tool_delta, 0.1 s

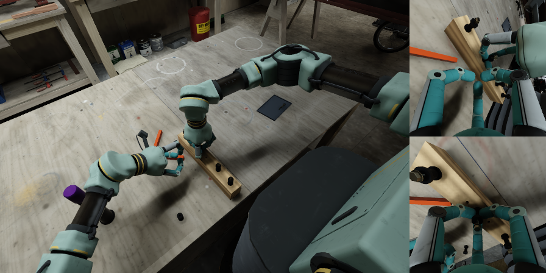R -44 598 410, 0 100 0, 83 0 -55, 7, tips 0 -13 132, 10 6 132, -9 5 133. L -109 567 367, 61 59 53, 44 -81 38, 12, tips 0 14 133, 12 -7 132, -12 -7 132. Base. Camera 661, -4 78 62, 100 5 0

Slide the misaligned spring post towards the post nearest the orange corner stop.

R500498500500500500493t500502499i496498498m503499498 L500500500t500500500i500500500m500500500 B500500500
